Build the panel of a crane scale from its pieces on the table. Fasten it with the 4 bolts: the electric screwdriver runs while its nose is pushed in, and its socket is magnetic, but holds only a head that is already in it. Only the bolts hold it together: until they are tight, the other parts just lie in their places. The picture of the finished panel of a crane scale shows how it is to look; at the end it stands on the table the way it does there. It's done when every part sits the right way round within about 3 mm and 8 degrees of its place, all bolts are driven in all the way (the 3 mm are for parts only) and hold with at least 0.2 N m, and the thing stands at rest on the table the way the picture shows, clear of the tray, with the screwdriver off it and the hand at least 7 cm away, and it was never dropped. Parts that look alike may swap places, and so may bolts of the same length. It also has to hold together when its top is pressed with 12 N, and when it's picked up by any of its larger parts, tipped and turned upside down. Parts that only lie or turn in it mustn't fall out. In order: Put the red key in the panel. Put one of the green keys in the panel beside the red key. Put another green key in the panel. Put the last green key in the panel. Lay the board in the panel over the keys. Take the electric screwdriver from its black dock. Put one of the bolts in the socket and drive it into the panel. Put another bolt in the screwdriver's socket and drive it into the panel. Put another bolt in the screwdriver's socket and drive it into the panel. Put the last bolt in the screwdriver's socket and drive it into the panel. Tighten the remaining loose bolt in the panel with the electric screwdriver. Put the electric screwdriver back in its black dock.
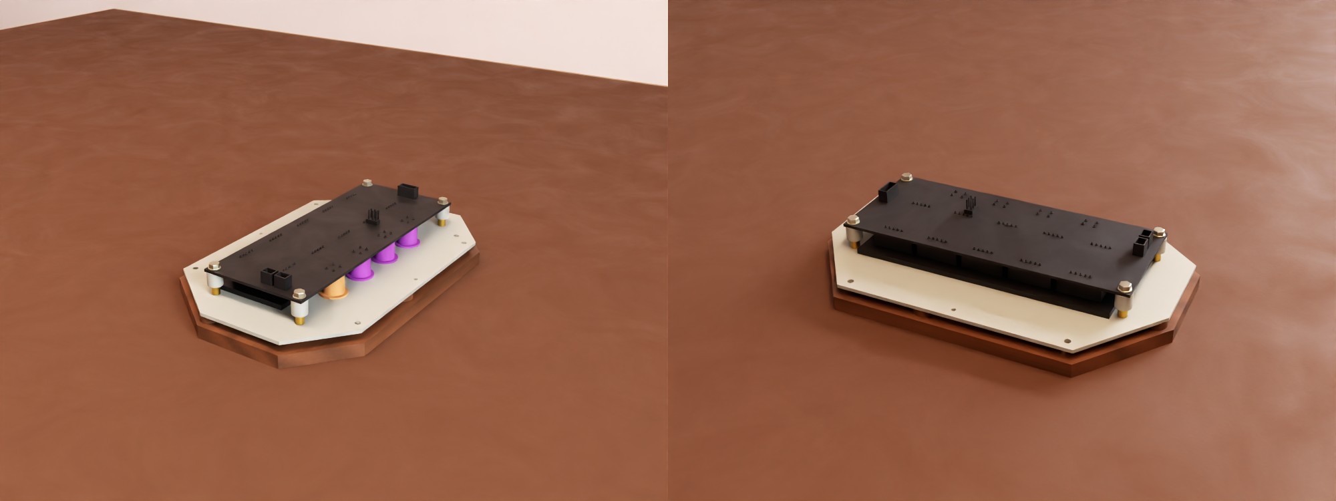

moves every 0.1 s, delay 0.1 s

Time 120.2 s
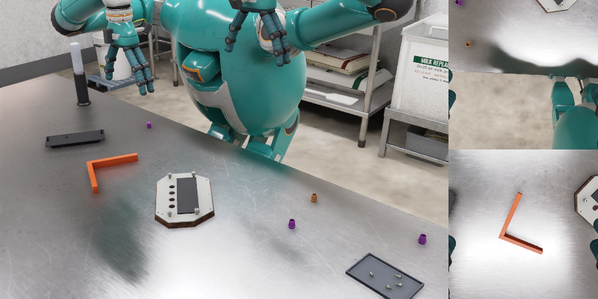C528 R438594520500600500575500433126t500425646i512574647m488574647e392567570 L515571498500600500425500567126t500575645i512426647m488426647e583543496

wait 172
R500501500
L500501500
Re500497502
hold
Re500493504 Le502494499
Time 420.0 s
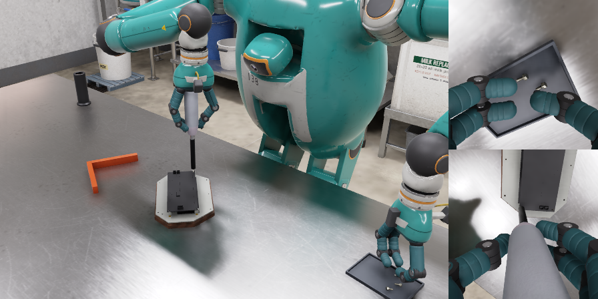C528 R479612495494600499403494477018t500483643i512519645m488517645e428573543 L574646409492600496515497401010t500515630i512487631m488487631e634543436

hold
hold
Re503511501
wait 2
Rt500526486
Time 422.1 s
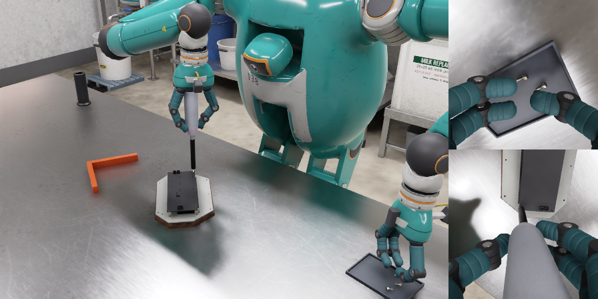C528 R479612494494600499403494477018t500483643i512519645m488517645e430576543 L574646409492600496515497401010t500515630i512487631m488487631e634543436

R500500502
hold
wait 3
R501501499
hold
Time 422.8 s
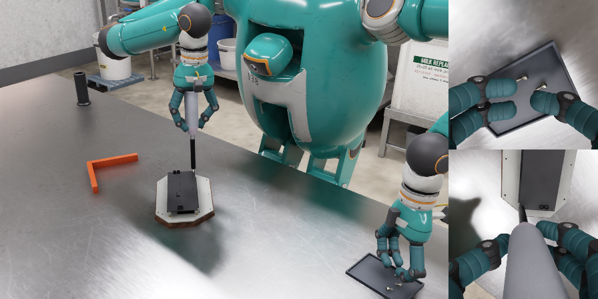C528 R479612495494600498403494477018t500483643i512519645m488517645e429576543 L574646409492600496515497401010t500515630i512487631m488487631e634543436

hold
hold
hold
Re502509501
hold
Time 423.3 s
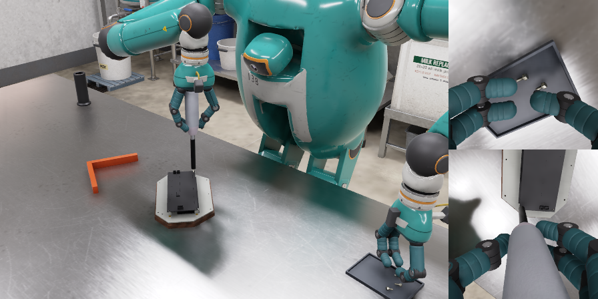C528 R480612495494600498403494477018t500483643i512519645m488517645e430577543 L574646409492600496515497401010t500515630i512487631m488487631e634543436

hold
hold
hold
hold
R499501499
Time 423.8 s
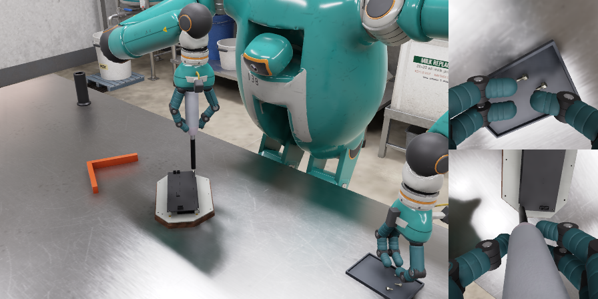C528 R480612495494600498403494477018t500483643i512519645m488517645e430578543 L574646409492600496515497401010t500515630i512487631m488487631e634543436

R499500499
R500500499
R500500500
R501500501
R501500502
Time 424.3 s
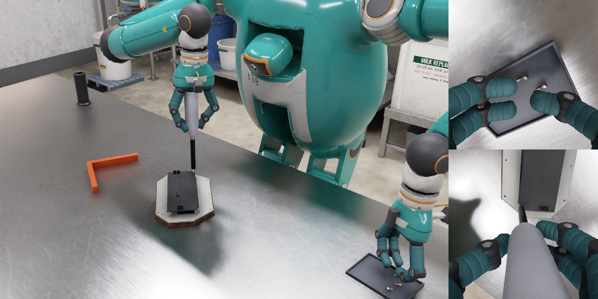C528 R480612494494600499403494477018t500483643i512519645m488517645e430578542 L574646409492600496515497401010t500515630i512487631m488487631e634543436

hold
hold
R499500500
R498500499
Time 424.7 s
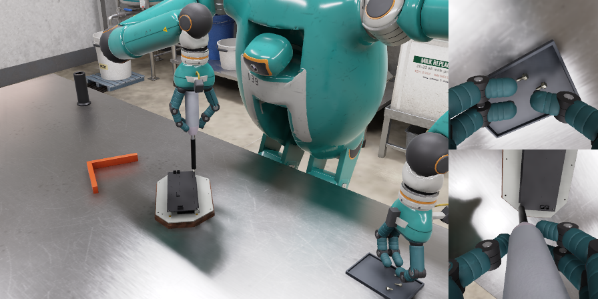C528 R480612495494600499403494477018t500483643i512519645m488517645e430578543 L574646409492600496515497401010t500515630i512487631m488487631e634543436

hold
R500500499
R501500500
R502500500
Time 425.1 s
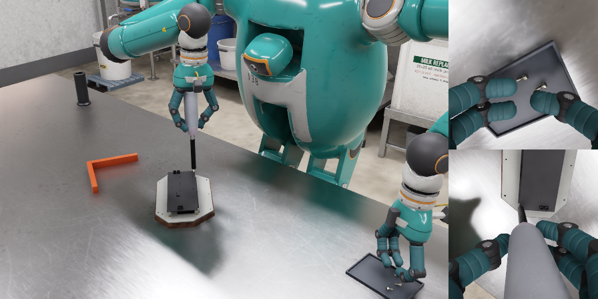C528 R479612495495600499403494477018t500483643i512519645m488517645e430578543 L574646409492600496515497401010t500515630i512487631m488487631e634543436

R502500500
hold
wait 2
R499500501
hold
